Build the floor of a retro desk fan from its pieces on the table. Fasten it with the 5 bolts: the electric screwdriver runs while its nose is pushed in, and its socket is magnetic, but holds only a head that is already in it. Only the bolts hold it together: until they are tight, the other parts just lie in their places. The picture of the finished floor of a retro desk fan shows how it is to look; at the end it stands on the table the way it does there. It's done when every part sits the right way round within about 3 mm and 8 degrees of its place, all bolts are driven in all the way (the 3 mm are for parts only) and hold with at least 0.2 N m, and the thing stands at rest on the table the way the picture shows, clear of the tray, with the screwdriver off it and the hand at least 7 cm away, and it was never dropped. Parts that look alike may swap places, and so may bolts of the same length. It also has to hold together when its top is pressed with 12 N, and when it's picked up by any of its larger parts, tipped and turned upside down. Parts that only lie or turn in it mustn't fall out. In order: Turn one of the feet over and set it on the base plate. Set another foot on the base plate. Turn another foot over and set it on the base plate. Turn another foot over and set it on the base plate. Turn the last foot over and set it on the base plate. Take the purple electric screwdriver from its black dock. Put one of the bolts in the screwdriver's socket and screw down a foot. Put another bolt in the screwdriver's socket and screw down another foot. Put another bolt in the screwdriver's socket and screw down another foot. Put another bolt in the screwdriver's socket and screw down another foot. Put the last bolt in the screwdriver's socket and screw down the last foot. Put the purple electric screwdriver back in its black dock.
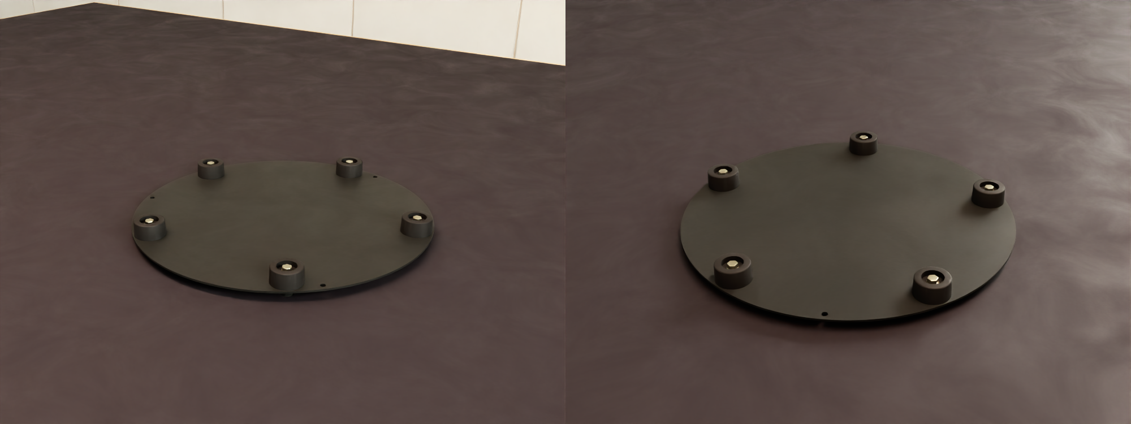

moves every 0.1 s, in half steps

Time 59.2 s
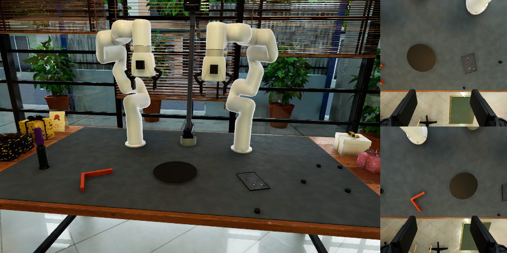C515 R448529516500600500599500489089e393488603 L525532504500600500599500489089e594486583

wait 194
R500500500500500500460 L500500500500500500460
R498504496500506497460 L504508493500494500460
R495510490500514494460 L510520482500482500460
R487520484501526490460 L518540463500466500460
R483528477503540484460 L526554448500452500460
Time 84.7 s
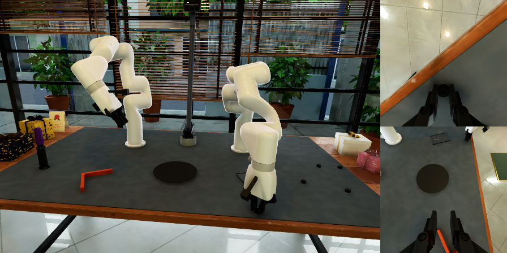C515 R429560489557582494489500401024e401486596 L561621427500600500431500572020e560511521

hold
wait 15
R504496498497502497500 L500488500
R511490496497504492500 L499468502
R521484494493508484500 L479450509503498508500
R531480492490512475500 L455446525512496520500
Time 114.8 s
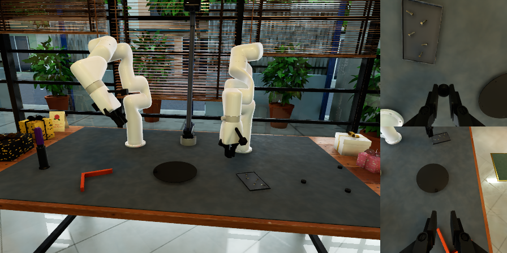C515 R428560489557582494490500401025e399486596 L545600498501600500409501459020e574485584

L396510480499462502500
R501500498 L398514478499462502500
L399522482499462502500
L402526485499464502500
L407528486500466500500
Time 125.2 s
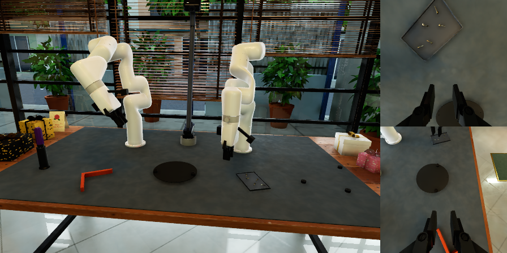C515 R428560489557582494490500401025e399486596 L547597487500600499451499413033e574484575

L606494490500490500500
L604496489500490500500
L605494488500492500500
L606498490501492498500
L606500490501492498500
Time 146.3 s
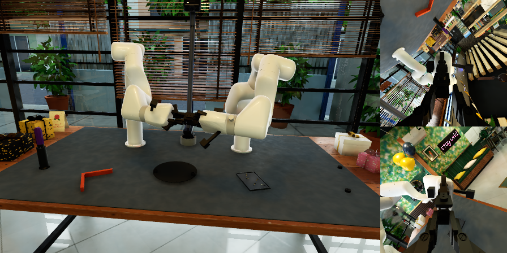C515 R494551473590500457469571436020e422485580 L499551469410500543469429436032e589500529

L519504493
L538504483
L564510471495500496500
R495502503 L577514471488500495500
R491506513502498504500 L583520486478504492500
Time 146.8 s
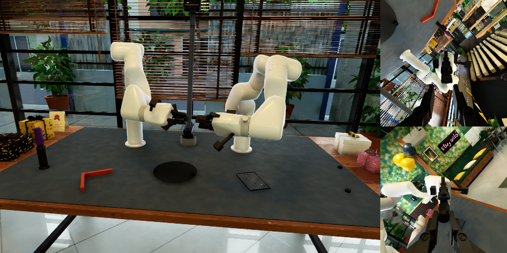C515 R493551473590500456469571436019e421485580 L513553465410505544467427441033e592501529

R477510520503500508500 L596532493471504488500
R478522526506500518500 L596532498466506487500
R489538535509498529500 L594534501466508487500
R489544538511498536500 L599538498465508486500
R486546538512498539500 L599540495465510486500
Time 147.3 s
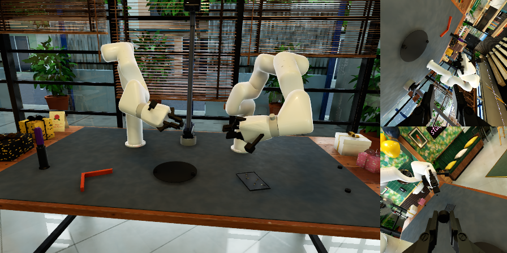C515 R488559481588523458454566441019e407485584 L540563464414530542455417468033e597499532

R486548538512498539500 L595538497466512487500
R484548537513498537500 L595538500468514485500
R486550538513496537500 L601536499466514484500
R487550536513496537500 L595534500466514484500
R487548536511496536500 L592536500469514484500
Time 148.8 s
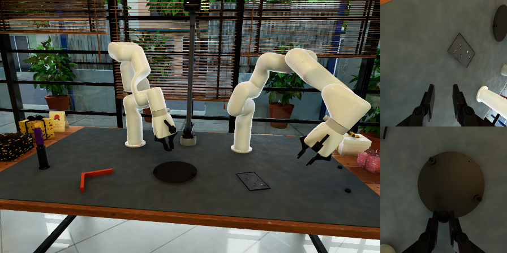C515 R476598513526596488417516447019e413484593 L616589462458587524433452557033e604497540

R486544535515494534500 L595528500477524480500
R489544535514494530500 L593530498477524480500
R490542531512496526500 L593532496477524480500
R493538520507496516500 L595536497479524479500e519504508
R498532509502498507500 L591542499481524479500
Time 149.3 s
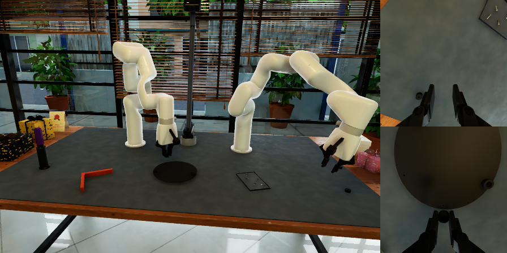C515 R473610521500600500417500444019e422484586 L645598462481598511444480581033e608498542

R502522501502500501500 L589546497483524477500
R502516501 L588550496483524477500
L577552500487520481500
L562550498490516484500
R500500500 L535542496492510491500
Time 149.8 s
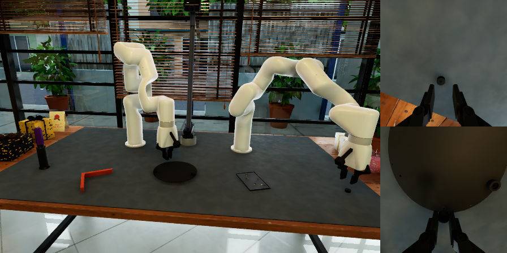C515 R473613521500600500417500445019e424485584 L666611461499600501459498591033e614502540

L513536498
L501524498497500497500
L498516499
hold
hold
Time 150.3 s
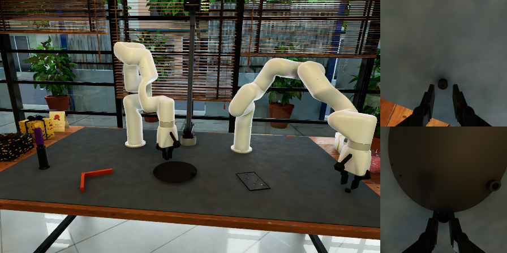C515 R473613521500600500417500445019e424485584 L667616461500600500460500592033e616503539

hold
hold
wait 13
R500506500
R500510500
R497512500
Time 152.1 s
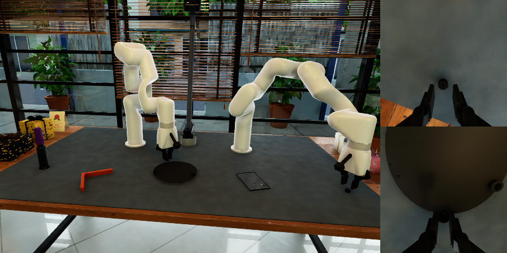C515 R473615521500600501417500445019e425485583 L667616461500600499460501591033e616503539

R498510499
R498512499
R500512500
R502512501
R502510501
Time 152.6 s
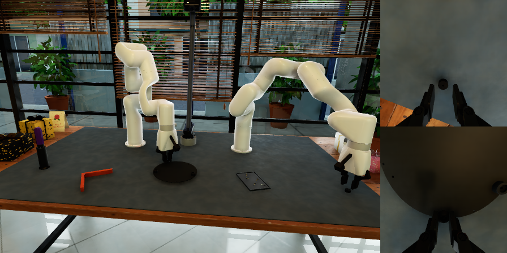C515 R473618521500600501417500445019e427486580 L667616461500600499460501591033e616503539

R500508500
R499506502
R499504502
R500500500
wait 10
L500502500
L501510498
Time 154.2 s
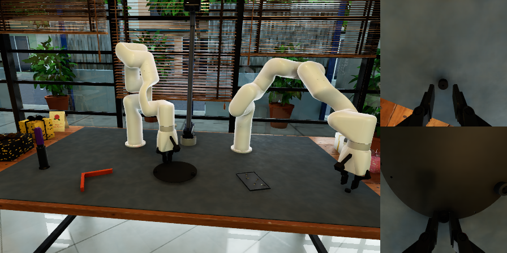C515 R473619521500600501417500445019e427486580 L667616461500600499460501591033e616503539

L501520498
L501522498
L501518498
L500512500
L500508500
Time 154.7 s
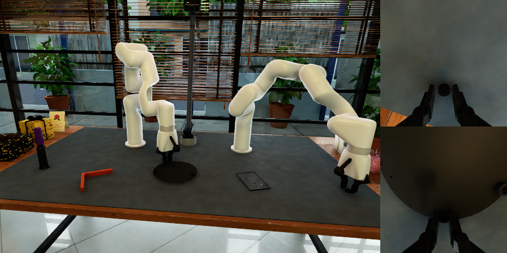C515 R473619521500600500417500445019e427486580 L667620461500600499460500591033e617506537

hold
hold
L500500500500500500467
hold
hold
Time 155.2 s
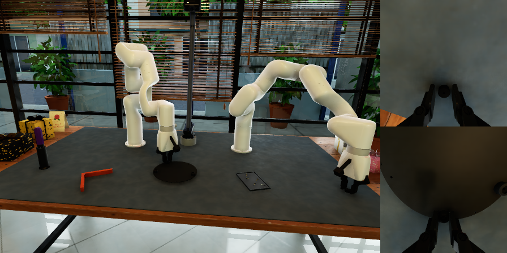C515 R473619521500600501417500445019e427486580 L667621461500600499460500591027e617506537

hold
hold
hold
hold
hold
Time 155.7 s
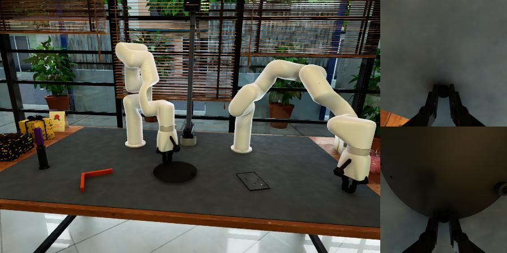C515 R473619521500600501417500445019e427486580 L667621461500600499460500591020e617506537

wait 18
R500500500500500500514
R500500500500500500504
hold
hold
L500494500
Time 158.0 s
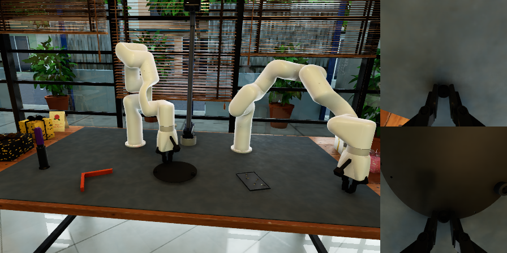C515 R473619521500600500417500445024e427486580 L667621461500600499460500591020e617506537

L500480500
L490464499502498501500
L462452502506490508500
R500494500 L432448502510484516500
R502480501 L416446502513480519500
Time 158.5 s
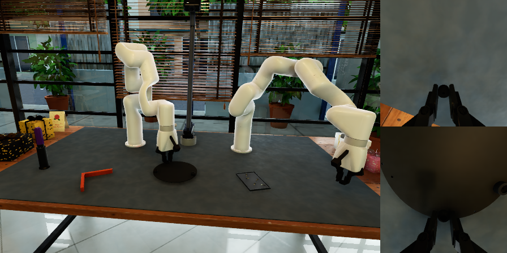C515 R473618521500600500417500445024e427486580 L657610461493600503452493588020e613501540

R503464497497500497504 L414450505516478521500
R505446485493502486500 L408452506517476523500
R505440475490504478500 L407454507519476521500
R503446469488506471497 L404458507520478520500
R505452467488506468500 L401462508523478520500
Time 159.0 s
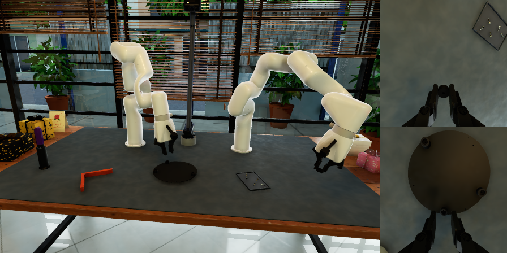C515 R474604516518598492416511447027e418484590 L632598463472595515438470572020e606497542

R504454464486506467500 L401464505523478520500
R510452464486506467500 L398468505524478521500
R509454465486506467500 L401468505524478521500
R509452465486504467500 L404472505524478521500
R507454467487504466500 L404472502526478519500
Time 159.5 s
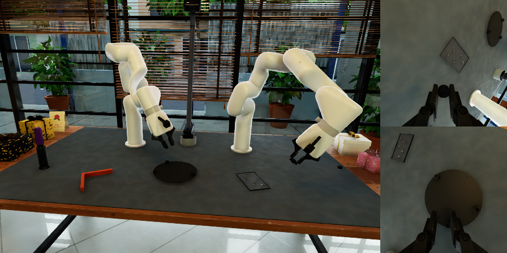C515 R477591506547586479420530448025e409484594 L605589464452583527432445549020e603496541

R509450465486506464500 L398470499527478518500
R507454467487506466500 L401468502525480516500
R507452464487506466500e458508485 L402468503527482518500
R507450464487504466500 L401468505527482518500
R507450464489504467500 L398466505530482518500
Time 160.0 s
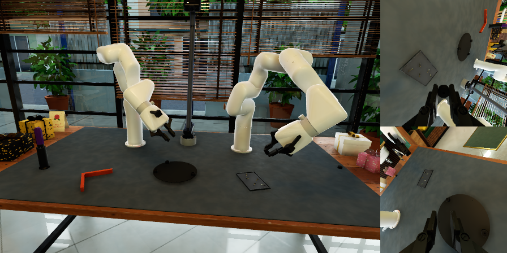C515 R479577497570563467431549447025e398486592 L578581465435567536436426521020e600497538

R506450466489504467500 L402464503530484515500
R507450467489502464500 L401464502530486515500
R507452467489502464500 L404464502531486516500
R507450467487502466500e492504491 L407466504531486516500
R505450467489502467500 L407466504530486515500
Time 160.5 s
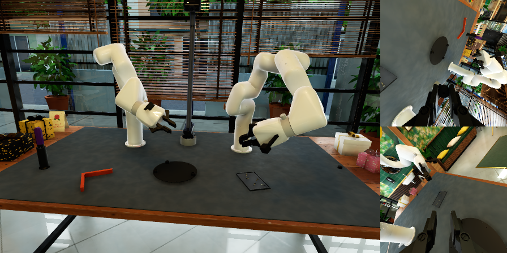C515 R480564488585533459448563442025e394487589 L551571466422546542446417489020e597498535

R504448464489502464500 L403462506531488513500
R506452468490502465500 L404462507531488513500
R506454468490502465500 L404462507532488515500e494502495
R515458468492500469500 L403462506532490515500
R523470470493500478500 L404462505532492515500
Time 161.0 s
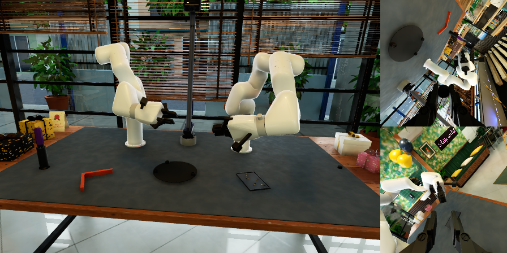C515 R483551478590503457467570437025e401486584 L525560468413522545458419460020e594498533

R528482479495500488500 L407462504531492513500
R527496487 L408462506534494513500
R518500492 L420464505529496512500
R511502496 L435474502523496510500
L452484501516496506500
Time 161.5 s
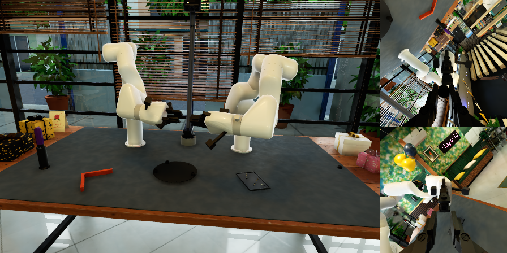C515 R488550475590499456470571436025e411485582 L503551469410502544468428438020e590500529

L468494504
L482498503502498501500
L489498504
hold
hold
L500502500
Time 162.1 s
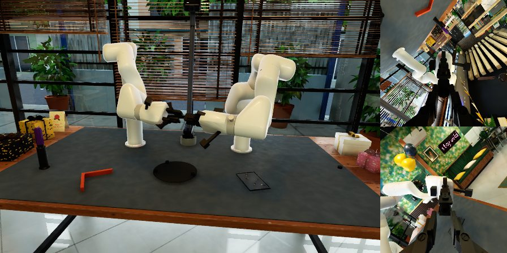C515 R488550475590499456470571436025e411485582 L499551469410500544469429436020e589500529

hold
hold
hold
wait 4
R503500497
R507502495
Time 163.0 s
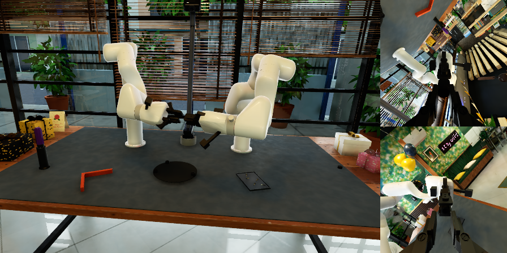C515 R488550475590499456470571436025e412485581 L499551469410500544469429436020e589500529

R510502495
R508502494
R509502492
R510502495
R510500495
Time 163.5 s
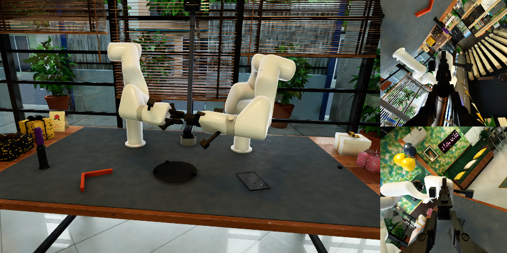C515 R491550473590499457470571436025e418485581 L499551469410500544469429436020e589500529

R508500494
R510502495
R508500497
R505500497
R503500497
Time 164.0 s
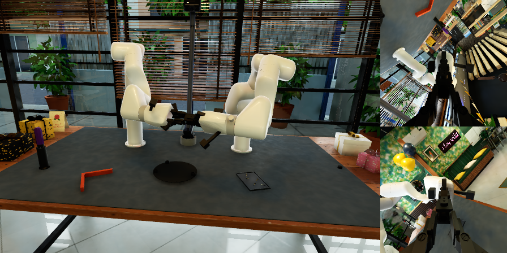C515 R493551472590499457470571436025e422485580 L499551469410500544469429436020e589500529

R503500497
R504500498
R504500498
R504500498
R500500500 L500500500
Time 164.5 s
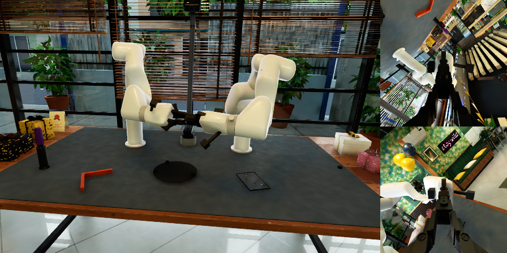C515 R494551472590499456470571436025e423485580 L500551469410500543469429436020e589500529

hold
hold
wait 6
R499500502500500500475
hold
hold
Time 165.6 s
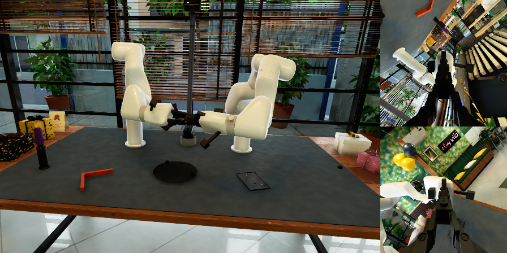C515 R494551472590499456470571436023e423485580 L499551469410500544469429436020e589500529

hold
hold
hold
hold
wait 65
L500500500500500500515
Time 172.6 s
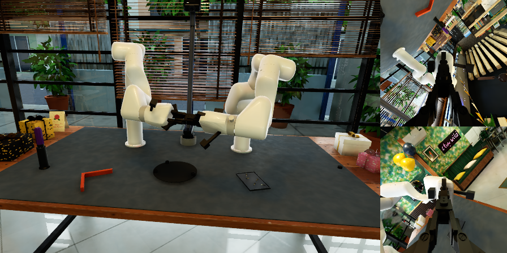C515 R494551472590499456470570436019e423485580 L499551469410500544469429436020e589500529

L500500500500500500513
hold
hold
hold
hold
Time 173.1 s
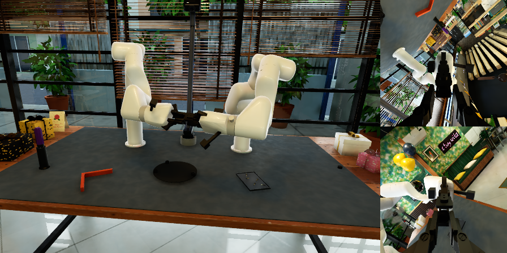C515 R494551472590499457470571436019e423485580 L500551469410500544469429436033e589500529

L507500495
L523500488
L545502481498498499500
L567506481494500498500
R495500503500500503500 L583514492485502495500
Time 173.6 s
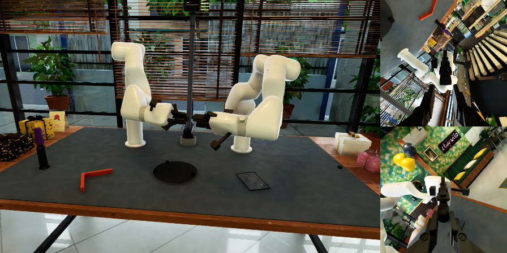C515 R493551472590500457469570436019e423485580 L511552466410503544468428439033e592501529

R484502507500500506500 L594526507478502492500
R479508509500498513500 L594528520472504489500
R485516508499496526500 L597532525471506488500
R495520503501496535500 L597534525471506488500
R497522500500496540500 L594534528471508488500
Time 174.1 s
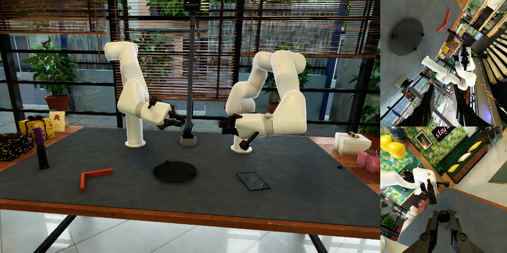C515 R490555474589518459457563435019e413485582 L537560472413523543459418460033e595496536

R496526502498494543500 L599532529469510487500
R496526502499492541500 L596532532471510488500
R497528503500490543500 L602534532469512487500
R496528502498490543500 L600534531472512487500
R496530502496486541500 L597530528472512487500
